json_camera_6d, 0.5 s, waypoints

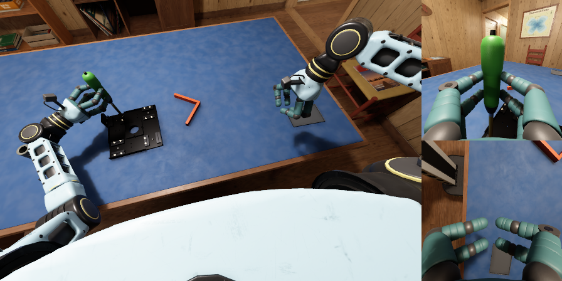R 225 -95 512, -25 50 83, -33 -85 42, 9, tips 19 -13 109, 19 13 109, -19 13 109, -19 -13 109. L -389 -170 573, 62 -72 32, 79 55 -28, 22, tips 18 19 130, 19 -19 130, -19 -19 131, -19 19 130. Base. Camera 1369, 0 -44 -90
{"right": {"position": [0.225, -0.095, 0.512], "rotation": [-0.913, 0.168, -0.372, -0.325, -0.850, 0.415], "gripper": 0.009, "thumb": [0.019, -0.013, 0.109], "index": [0.019, 0.013, 0.109], "middle": [-0.019, 0.013, 0.109], "ring": [-0.019, -0.013, 0.109]}, "left": {"position": [-0.389, -0.170, 0.573], "rotation": [-0.027, -0.423, -0.906, 0.785, 0.552, -0.281], "gripper": 0.022, "thumb": [0.018, 0.019, 0.130], "index": [0.019, -0.019, 0.130], "middle": [-0.019, -0.019, 0.131], "ring": [-0.019, 0.019, 0.130]}, "base": [0.000, 0.000, 0.000]}

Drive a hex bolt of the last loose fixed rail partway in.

{"right": {"position": [0.225, -0.094, 0.511], "rotation": [-0.913, 0.168, -0.372, -0.325, -0.850, 0.414], "gripper": 0.009, "thumb": [0.019, -0.012, 0.109], "index": [0.019, 0.012, 0.109], "middle": [-0.019, 0.013, 0.109], "ring": [-0.019, -0.013, 0.109]}, "left": {"position": [-0.382, -0.157, 0.550], "rotation": [-0.027, -0.420, -0.907, 0.785, 0.553, -0.280], "gripper": 0.007, "thumb": [0.018, -0.008, 0.117], "index": [0.020, 0.021, 0.105], "middle": [-0.019, 0.022, 0.104], "ring": [-0.019, -0.023, 0.102]}, "base": [0.000, 0.000, 0.000]}
